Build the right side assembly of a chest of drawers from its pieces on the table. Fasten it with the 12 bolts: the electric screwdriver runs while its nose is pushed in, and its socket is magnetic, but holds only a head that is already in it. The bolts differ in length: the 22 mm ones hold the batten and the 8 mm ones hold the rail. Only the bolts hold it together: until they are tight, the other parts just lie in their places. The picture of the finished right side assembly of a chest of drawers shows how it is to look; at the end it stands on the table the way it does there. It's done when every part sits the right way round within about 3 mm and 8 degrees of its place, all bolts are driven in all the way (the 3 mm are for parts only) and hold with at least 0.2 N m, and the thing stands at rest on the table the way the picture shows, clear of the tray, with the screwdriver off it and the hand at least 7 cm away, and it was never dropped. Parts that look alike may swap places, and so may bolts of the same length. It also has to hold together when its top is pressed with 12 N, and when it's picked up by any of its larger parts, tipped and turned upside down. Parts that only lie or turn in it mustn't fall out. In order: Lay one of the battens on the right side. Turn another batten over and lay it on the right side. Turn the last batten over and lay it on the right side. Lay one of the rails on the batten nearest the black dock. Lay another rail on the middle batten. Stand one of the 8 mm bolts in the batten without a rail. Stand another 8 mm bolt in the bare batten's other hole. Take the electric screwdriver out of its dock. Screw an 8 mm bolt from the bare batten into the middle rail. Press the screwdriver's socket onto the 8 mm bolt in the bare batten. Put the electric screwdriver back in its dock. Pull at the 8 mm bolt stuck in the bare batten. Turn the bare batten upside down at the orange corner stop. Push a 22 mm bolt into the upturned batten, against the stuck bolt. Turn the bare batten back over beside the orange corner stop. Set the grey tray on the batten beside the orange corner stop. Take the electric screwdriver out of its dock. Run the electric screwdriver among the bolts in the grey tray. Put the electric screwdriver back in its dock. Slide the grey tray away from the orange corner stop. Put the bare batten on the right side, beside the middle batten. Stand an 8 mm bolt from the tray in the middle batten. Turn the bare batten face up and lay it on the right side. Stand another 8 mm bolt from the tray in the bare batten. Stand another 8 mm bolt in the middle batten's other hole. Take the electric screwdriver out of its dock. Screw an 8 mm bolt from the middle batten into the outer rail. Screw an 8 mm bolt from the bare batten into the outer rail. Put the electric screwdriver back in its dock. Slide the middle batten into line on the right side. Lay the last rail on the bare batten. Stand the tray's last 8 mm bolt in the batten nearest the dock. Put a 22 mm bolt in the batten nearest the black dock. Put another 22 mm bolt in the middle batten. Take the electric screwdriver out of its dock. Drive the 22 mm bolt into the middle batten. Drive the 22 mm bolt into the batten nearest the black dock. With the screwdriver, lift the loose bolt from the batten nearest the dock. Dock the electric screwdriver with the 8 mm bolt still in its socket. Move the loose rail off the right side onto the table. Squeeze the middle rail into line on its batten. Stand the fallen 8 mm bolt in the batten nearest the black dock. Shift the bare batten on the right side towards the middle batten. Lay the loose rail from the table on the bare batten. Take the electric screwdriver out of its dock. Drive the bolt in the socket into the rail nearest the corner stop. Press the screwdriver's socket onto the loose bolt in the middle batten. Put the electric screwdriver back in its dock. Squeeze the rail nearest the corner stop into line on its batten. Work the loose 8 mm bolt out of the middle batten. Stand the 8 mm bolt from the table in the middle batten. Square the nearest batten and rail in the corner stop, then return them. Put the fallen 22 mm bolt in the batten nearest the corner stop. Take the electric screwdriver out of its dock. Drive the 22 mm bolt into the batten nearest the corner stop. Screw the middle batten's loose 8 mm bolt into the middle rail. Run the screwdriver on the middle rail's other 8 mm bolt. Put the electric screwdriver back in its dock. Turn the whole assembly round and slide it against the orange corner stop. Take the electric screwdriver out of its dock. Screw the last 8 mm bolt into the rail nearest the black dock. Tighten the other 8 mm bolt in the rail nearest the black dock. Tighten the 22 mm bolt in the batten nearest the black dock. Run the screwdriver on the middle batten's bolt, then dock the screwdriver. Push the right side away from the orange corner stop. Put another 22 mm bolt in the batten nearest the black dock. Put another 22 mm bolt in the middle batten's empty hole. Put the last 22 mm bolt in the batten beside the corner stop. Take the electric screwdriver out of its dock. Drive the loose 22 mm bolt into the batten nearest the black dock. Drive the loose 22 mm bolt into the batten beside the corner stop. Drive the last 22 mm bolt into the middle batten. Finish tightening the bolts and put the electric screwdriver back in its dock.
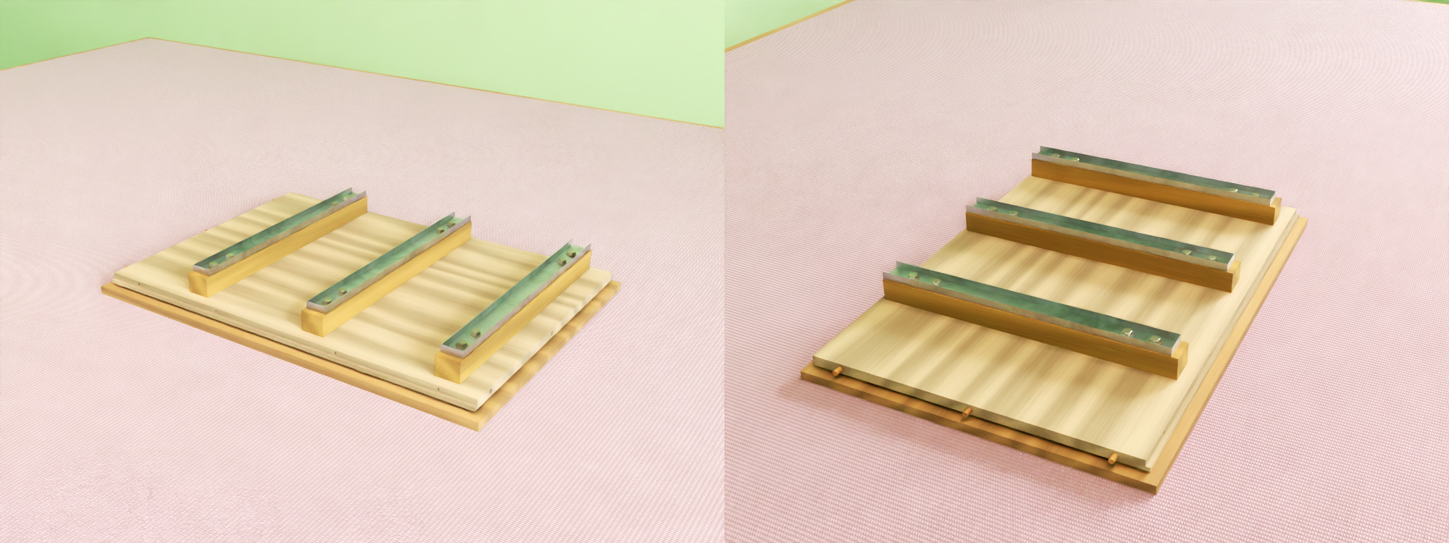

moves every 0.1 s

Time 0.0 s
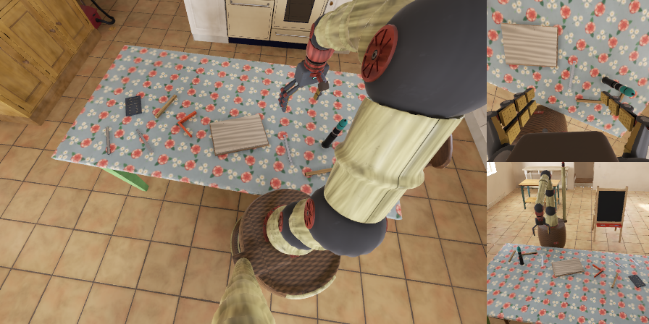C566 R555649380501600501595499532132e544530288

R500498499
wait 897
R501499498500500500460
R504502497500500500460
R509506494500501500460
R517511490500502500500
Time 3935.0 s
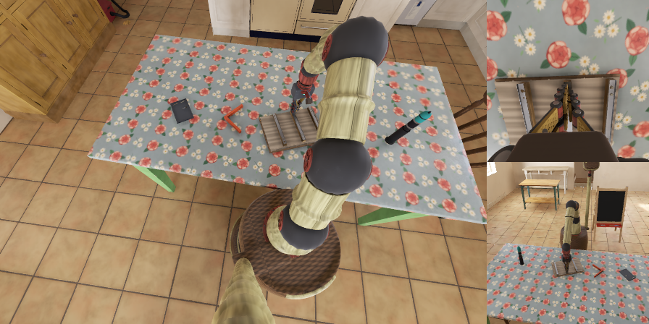C566 R568703414500600501597500523000e554563337

hold
hold
hold
hold
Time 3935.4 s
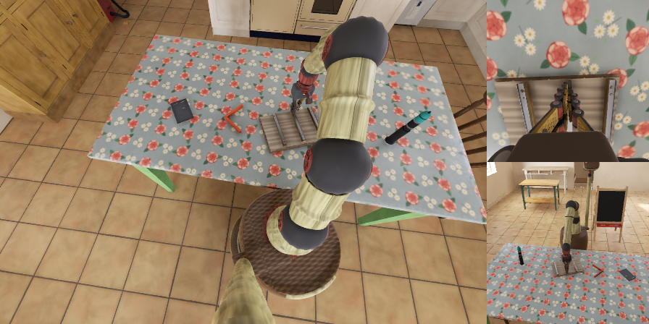C566 R568703414500600501597500523000e554563337

hold
hold
hold
hold
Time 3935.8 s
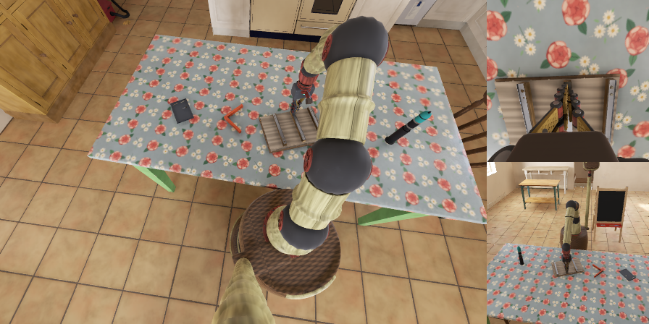C566 R568703414500600501597500523000e554563337

hold
hold
hold
hold
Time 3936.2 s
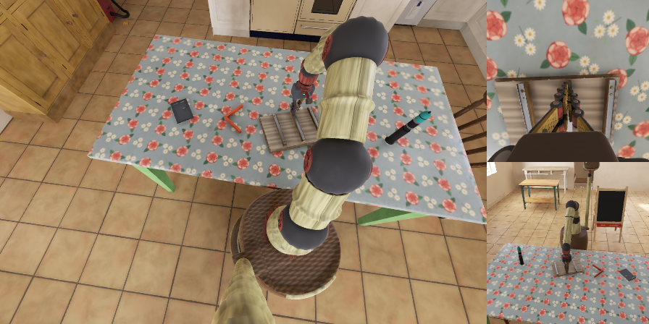C566 R568703414500600501597500523000e554563337

hold
hold
hold
hold
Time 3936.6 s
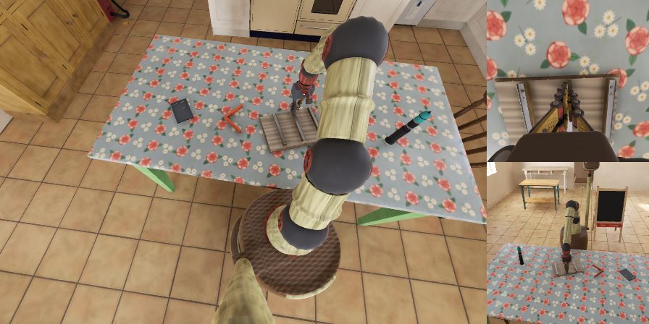C566 R568703414500600501597500523000e554563337

hold
hold
hold
hold
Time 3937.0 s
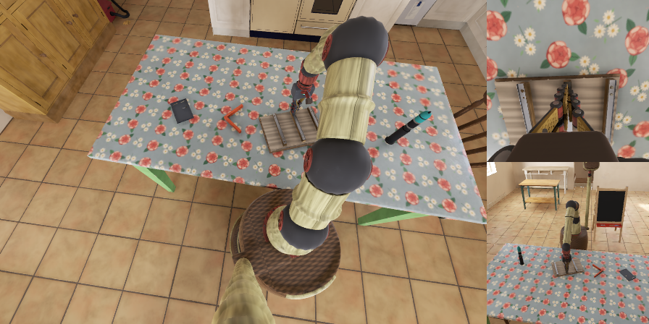C566 R568703414500600501597500523000e554563337

hold
hold
hold
hold
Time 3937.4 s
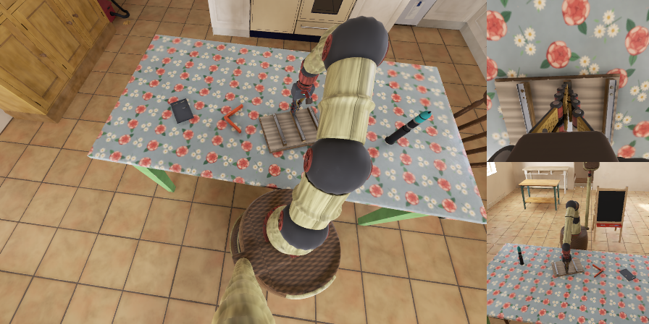C566 R568703414500600501597500523000e554563337

hold
hold
hold
hold
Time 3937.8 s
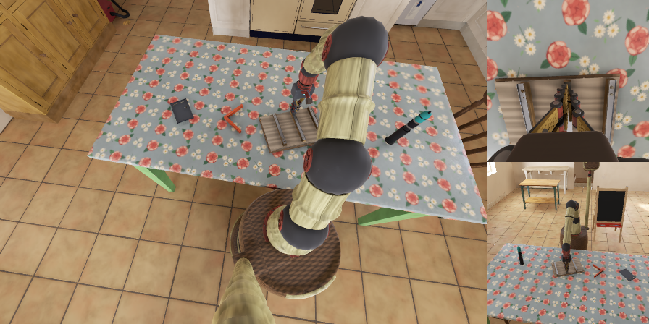C566 R568703414500600501597500523000e554563337

hold
hold
R500498499
hold
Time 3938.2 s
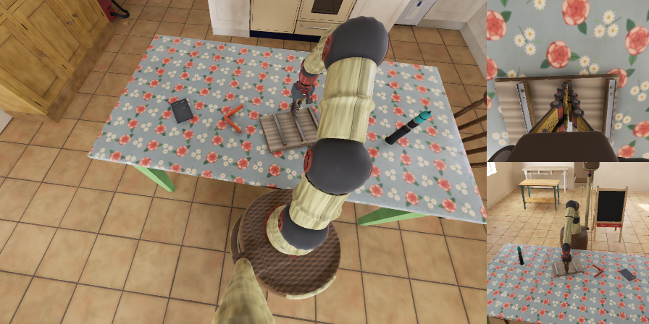C566 R568703414500600501597500523000e554563337

R499497499
R499496499500500500505
R499495499500500499512
R500495499
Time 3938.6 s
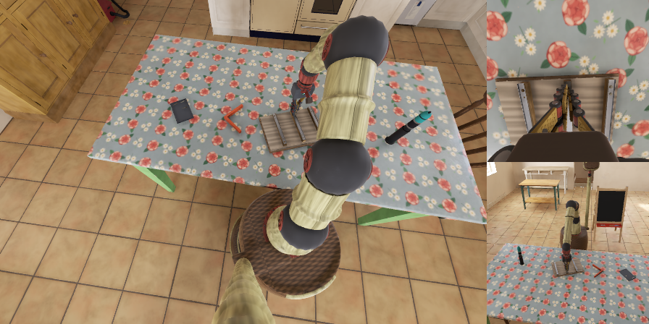C566 R568702414501600501597499523002e554562336

R499497499500500500500
hold
R500498499
R500497499
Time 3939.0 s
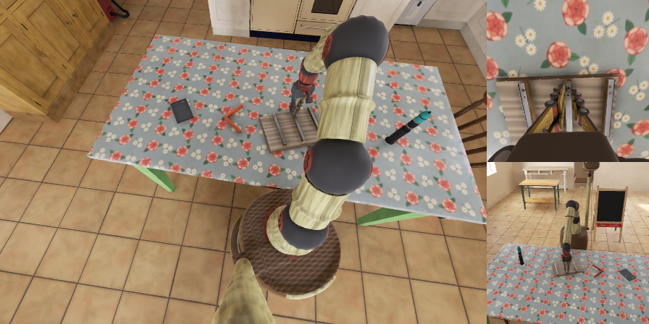C566 R568702414500600501597499523013e554562336

R500496499
R499495499
R499495499
R499495499
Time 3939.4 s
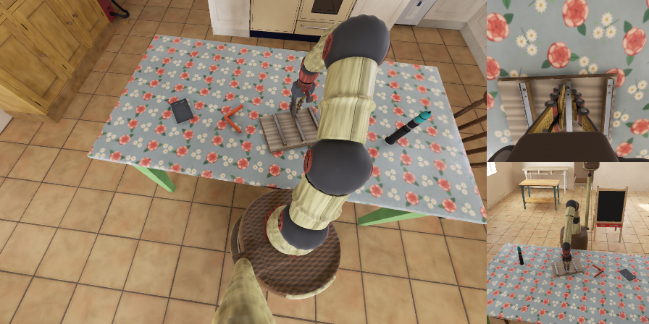C566 R568701414500600501597499523013e554562336

R500495499
hold
R500496498
R499497498
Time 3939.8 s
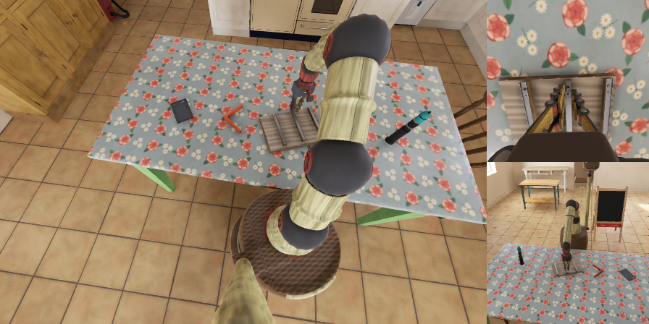C566 R568700414500600501597499523013e554561335

hold
hold
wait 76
R500498499500500500487
hold
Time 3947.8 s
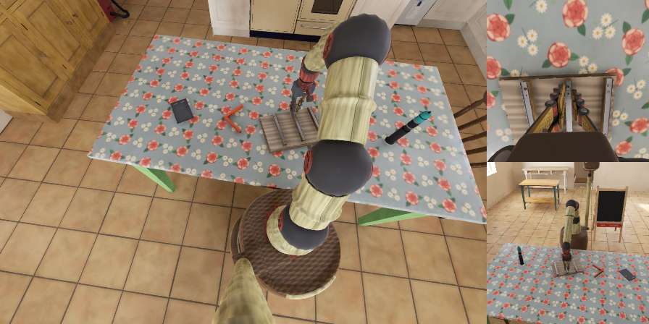C566 R568700414500600501597499523013e554561335

R500498497
R500499495
R501500493
R502501491
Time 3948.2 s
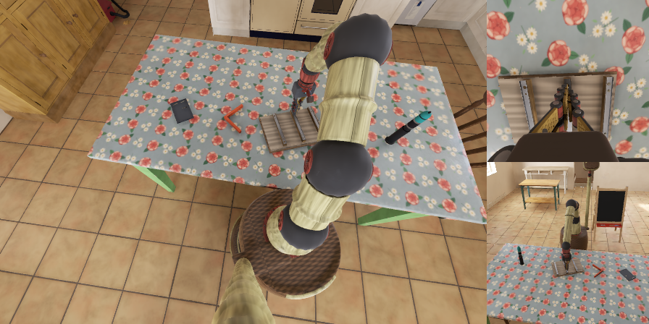C566 R568700413500600501597499523000e554561335

R503501490
R502501491
R501501493
R500502495
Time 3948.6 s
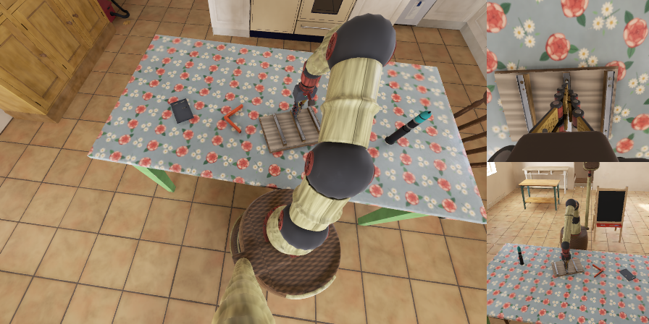C566 R569701409500600501597500523000e555560333

R500502497
R500501498
hold
hold
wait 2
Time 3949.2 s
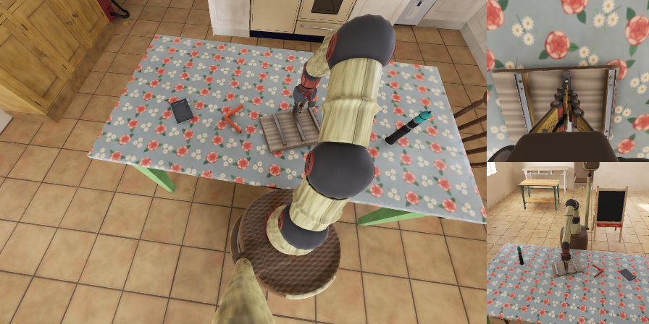C566 R569702409500600501597499523000e555560334

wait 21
R499499499
R499500499
R499500499
R499500499
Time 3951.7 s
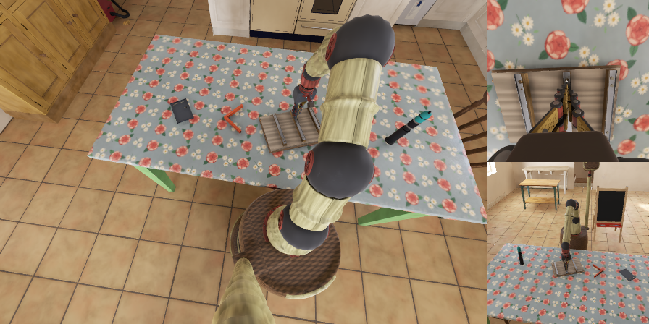C566 R569703409500600501597499523000e555561334

hold
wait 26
R499498500
hold
R499499500
